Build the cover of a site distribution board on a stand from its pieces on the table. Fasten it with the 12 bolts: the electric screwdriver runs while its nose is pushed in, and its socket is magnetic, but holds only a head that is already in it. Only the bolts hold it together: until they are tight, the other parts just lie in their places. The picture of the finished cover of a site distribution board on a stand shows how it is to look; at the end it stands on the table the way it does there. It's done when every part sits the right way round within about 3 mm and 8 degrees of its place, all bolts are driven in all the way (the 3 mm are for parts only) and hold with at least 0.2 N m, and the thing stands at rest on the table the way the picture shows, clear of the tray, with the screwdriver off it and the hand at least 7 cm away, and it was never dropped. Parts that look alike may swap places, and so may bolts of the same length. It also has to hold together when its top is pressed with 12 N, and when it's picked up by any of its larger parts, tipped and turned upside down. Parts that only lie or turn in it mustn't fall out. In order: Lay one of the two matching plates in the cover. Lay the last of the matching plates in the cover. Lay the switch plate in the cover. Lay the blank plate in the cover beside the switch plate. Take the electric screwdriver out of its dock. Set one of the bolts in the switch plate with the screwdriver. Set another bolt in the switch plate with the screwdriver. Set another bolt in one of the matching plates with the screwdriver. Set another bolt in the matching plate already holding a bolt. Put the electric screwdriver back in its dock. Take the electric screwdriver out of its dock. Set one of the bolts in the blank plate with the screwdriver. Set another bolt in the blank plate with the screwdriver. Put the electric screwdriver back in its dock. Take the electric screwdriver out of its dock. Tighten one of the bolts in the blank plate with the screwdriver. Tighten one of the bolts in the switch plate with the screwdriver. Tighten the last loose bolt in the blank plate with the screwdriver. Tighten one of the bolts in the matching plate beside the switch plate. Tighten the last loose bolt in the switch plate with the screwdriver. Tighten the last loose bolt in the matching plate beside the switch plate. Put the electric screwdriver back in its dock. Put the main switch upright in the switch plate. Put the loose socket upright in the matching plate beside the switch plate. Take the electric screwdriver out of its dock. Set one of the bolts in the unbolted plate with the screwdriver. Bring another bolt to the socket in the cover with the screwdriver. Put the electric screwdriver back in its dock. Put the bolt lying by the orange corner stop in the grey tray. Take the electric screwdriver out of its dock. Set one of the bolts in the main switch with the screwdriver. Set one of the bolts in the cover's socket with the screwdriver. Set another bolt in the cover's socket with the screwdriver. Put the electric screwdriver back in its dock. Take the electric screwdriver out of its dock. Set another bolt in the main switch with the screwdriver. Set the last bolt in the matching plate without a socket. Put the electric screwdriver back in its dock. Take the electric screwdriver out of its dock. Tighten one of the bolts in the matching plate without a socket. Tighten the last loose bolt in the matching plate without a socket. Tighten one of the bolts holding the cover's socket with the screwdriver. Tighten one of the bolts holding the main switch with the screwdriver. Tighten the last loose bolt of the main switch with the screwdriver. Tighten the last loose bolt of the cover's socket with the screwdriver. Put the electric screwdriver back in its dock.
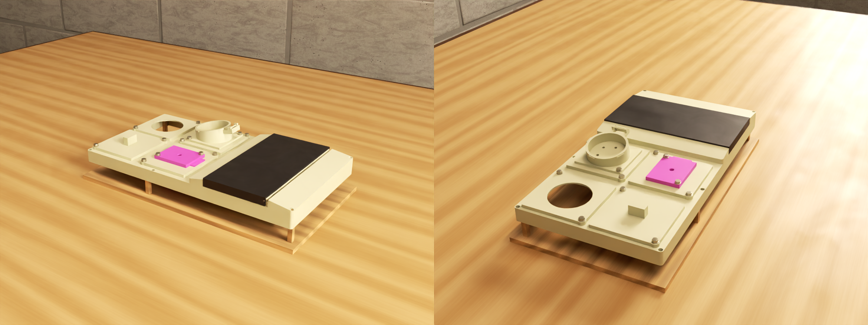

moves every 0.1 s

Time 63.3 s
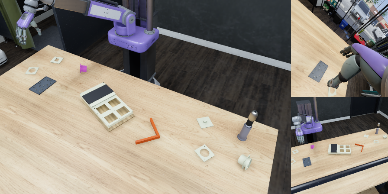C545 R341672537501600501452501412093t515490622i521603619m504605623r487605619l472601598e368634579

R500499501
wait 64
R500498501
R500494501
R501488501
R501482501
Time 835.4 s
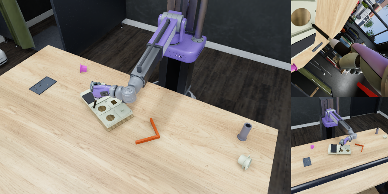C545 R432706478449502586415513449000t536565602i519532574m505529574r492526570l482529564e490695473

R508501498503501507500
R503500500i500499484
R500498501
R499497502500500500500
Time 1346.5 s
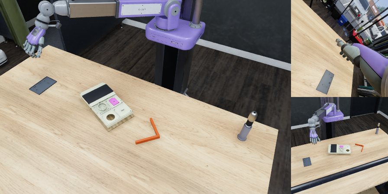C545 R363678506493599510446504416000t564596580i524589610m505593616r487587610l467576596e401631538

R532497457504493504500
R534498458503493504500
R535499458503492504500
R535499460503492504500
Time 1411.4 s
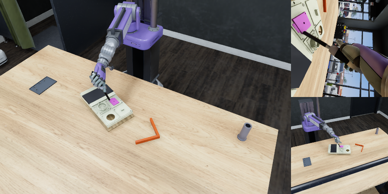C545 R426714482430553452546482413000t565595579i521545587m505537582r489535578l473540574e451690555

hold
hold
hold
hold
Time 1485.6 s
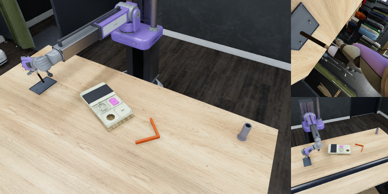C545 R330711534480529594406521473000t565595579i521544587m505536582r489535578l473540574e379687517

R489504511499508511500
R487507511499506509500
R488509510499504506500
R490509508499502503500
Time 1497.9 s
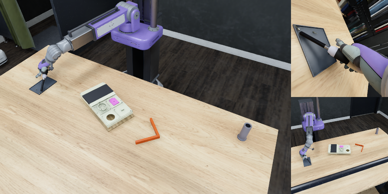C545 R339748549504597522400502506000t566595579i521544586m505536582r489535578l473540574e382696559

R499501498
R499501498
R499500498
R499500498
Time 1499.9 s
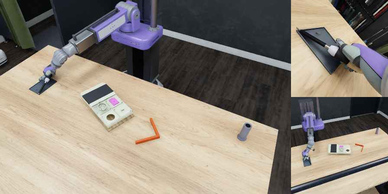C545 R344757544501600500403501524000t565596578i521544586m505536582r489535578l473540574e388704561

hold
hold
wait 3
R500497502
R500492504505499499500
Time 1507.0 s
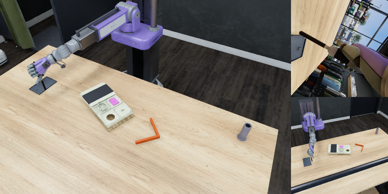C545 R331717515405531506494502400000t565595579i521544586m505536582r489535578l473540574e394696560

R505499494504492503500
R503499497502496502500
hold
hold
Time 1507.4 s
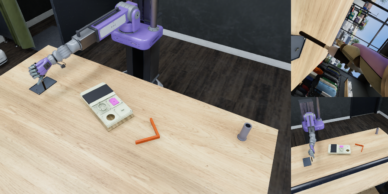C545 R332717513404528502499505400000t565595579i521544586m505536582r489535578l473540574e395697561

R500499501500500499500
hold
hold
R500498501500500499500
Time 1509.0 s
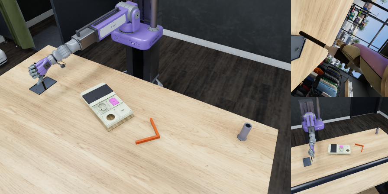C545 R332717513404529502499505400000t565595579i521544586m505536582r489535578l473540574e394696561

R496499493
R493499489
R491499486
R492498487
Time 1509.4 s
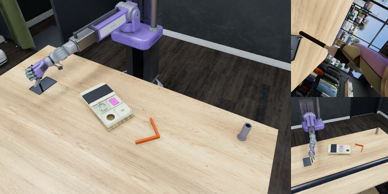C545 R328717508404529502499505400000t565595579i521544586m505536582r489535578l473540574e391696556

R495498491
R498498496
hold
hold
hold
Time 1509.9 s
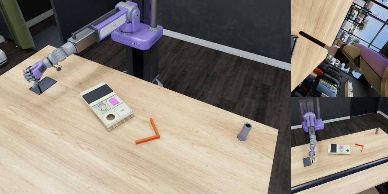C545 R328717506404529502499505400000t565595579i521544586m505536582r489535578l473540574e390696553

hold
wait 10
R499499502
R496500503
R493501505
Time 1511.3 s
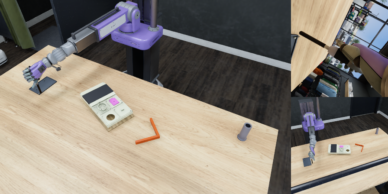C545 R326717507404529502499505400000t565595579i521544586m505536582r489535578l473540574e389697553

R490502506
R489502506
R491502505
R495501504
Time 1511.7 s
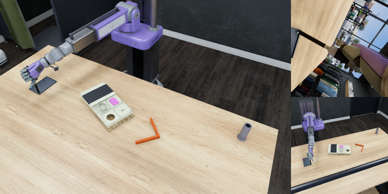C545 R322719508404529502499505400000t565595579i521544586m505536582r489535578l473540574e385698555

R498501503
R500501502
R500501501
R501500501
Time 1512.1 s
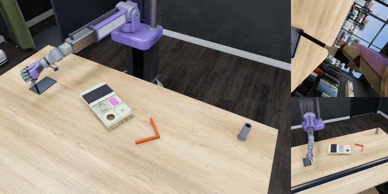C545 R322720509404529502499505400000t565595579i521544586m505536582r489535578l473540574e385699555

R501500501
hold
hold
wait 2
R500499501500500500500
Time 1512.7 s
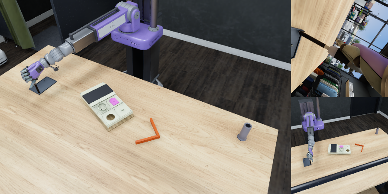C545 R322720509404529502500505400000t565595579i521544586m505536582r489535578l473540574e385699555

hold
hold
R500499502500501500500
R502500507500505500500
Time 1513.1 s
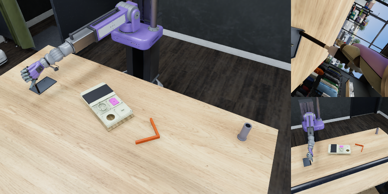C545 R322720509404529503498506400000t565595579i521544586m505536582r489535578l473540574e385699555

R505500514500509500500
R506500518500511500500
R507500519500512500500r500499496
R507500518500512501500
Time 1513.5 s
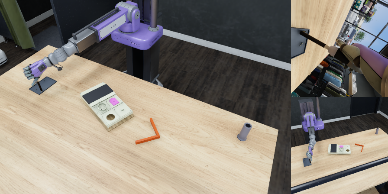C545 R325720517406530518482505402000t565596579i521544586m505535582r489535578l473540574e390699556

R507499517500512501500
R507499518500512500500
R508499519501512500500
R508499518501512500500
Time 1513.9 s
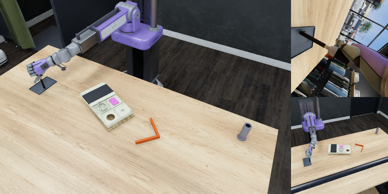C545 R328720525411529534466505406000t565596579i521544586m505535582r489534578l473540574e395699555

R508499518501512500500
R508499518500512500500
R508499518500512500500
R507499517501512500500
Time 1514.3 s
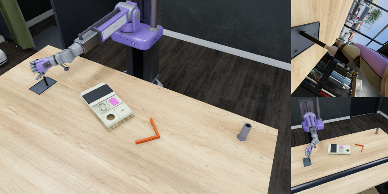C545 R332720533418529549450505413000t565596579i521544586m505535582r489534578l473540574e399699555

R507500517501512500500
R508500517500512500500
R508500517500512500500
R508500518501512500500
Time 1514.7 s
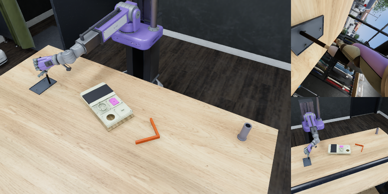C545 R335720540427529562436505423000t565596579i521544586m505535582r489534578l473540574e402699553

R508500518501512500500
R509500518501512500500
R509500516501512500500
R508500510
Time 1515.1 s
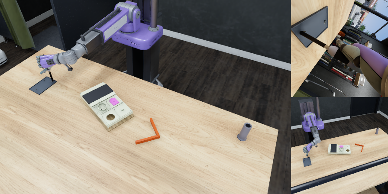C545 R340720548438529573425505435000t565596579i521544586m505535582r489534578l473540574e403699552

R505500505500503500500
R504499502
R504499501
R504499500
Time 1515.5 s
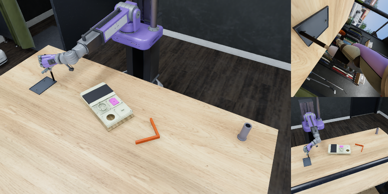C545 R342720548439529574424505436000t565596579i521544586m505535582r489534578l473540574e405699552

R504499500
hold
R501498500
R500497500
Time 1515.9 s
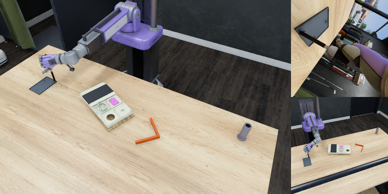C545 R342720548439528574424505436000t565595579i521544586m505535582r489534578l473540574e406699552

R500496501
R500495501
R500495501
R498496502499498498500
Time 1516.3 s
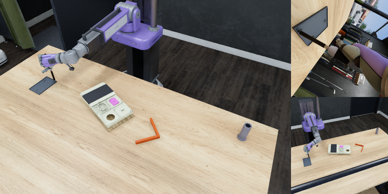C545 R342718548439528574424506435000t565595579i521544586m505535582r489534578l473540574e406698551

R495498503497496495500
R489500505495494491500
R483502506494492489500
R481504506493491487500
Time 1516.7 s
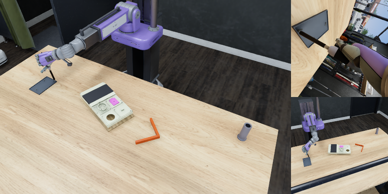C545 R337720549437541566432511428000t565595579i521544586m505535582r489534578l473540574e401693557

R481505506492491486500
R481506505492490486500
R481508503492490486500
R482509502492490486500r500499496
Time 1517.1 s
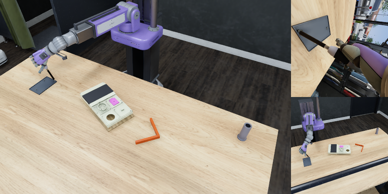C545 R329724550439560552445516418000t565595579i521544586m505535582r489534578l473540574e390688566

R483510501492490486500
R483512500491490486500
R483513499491490486500
R484513498492490486500
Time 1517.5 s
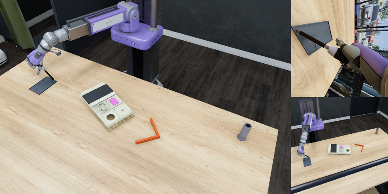C545 R322730549447577536461515409000t565595579i521544586m505535582r489534578l473540574e377686574

R484513497492490486500
R485515496492490486500
R487516496492490486500
R489517496492490486500
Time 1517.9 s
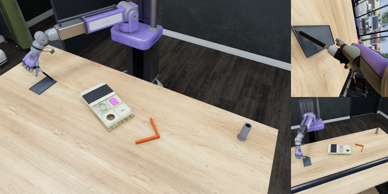C545 R316738546459589520477511403000t565595579i521544586m505535582r489534578l473540574e362688578

R490517495492490485500
R491518494492490486500
R492518494493491487500
R495514495494493490500
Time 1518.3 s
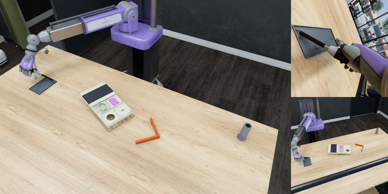C545 R313746543475597505492504400000t565595579i521544586m505535582r489534578l473540574e347694582

R497508496496495493500
R499503499498497496500
hold
hold
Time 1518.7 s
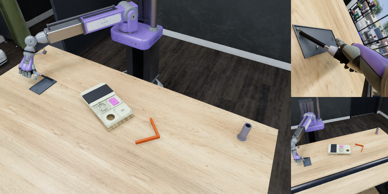C545 R312748542479598502496501400000t565595579i521544586m505535582r489534578l473540574e342696582

hold
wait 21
R501497501501501500500
R502495503502503502500
R504491505504506504500
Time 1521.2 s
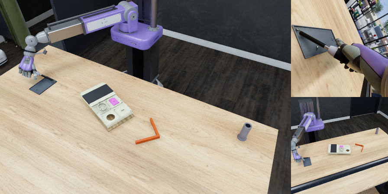C545 R313747543477597505493503400000t565595579i521544586m505535582r489534578l473540574e343696582

R505487507506509506500
R506484508507511507500
R508483508508512509500
R509483508509513509500
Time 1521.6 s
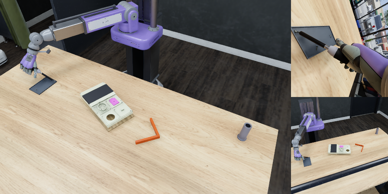C545 R315741546468593520476512404000t565595579i521544586m505535582r489534578l473540574e353690579

R510483507509513509500
R510484506509513509500
R511485505509512509500
R512486505509512509500
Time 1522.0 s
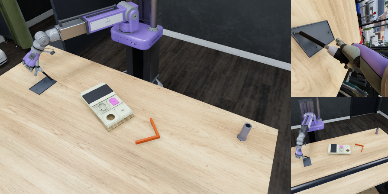C545 R319735549462585537456519412000t565595579i521544586m505535582r489534578l473540574e365686574

R512486505509513509500r500499496
R513486503509513509500
R513487501509513509500
R514487500509513509500
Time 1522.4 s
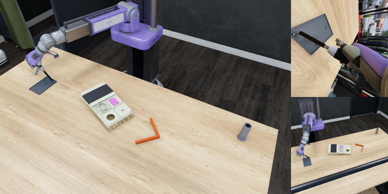C545 R324729551460574555438523425000t565595579i521544586m505535582r489534577l473540574e375685565

R514487500509513509500
R515487499509513509500
R515488498508513509500
R516489497509513509500
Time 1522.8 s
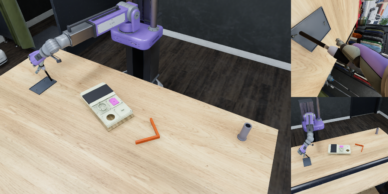C545 R330724551463561570422521441000t565595579i521544586m505535581r489534577l473540574e383686555

R516490497509513509500
R516491496509513509500
R516491495509513509500
R515491493509513508500
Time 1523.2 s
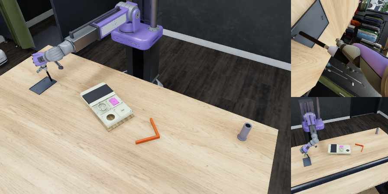C545 R337720549470546584410516459000t565595579i521543586m505535581r489534577l473540574e389689543

R515492492509513508500
R516494491508513508500
R515496491508512508500
R513497492507510507500
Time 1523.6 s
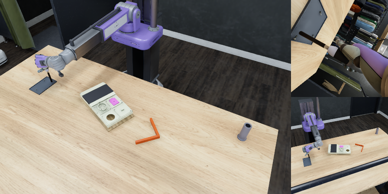C545 R344718546481532593403508477000t565595579i521543586m505535581r489534577l473540574e392694531

R509498495505508505500r500499496
R505498498503505503500
hold
hold
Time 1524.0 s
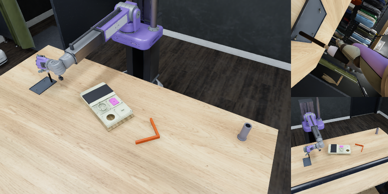C545 R346717545485528595402505483000t565595579i521543586m505535581r489534577l473540574e393697525

hold
hold
hold
hold
hold
hold
R500499501499500500500
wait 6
R501498502
R502499505
R503500508
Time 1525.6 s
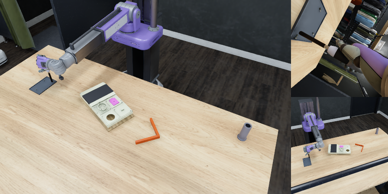C545 R346717546485528595402505483000t565595579i521543586m505535581r489534577l473540574e393697526

R505501512
R505501512
R504501510
R502501506
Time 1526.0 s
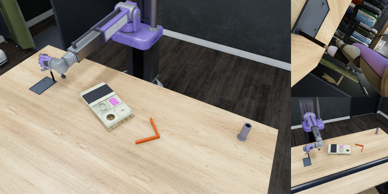C545 R348718550485528595402505483000t565595579i521543586m505535581r489534577l473540574e395698530

R501501503
R500501501
R500501501
R500501502
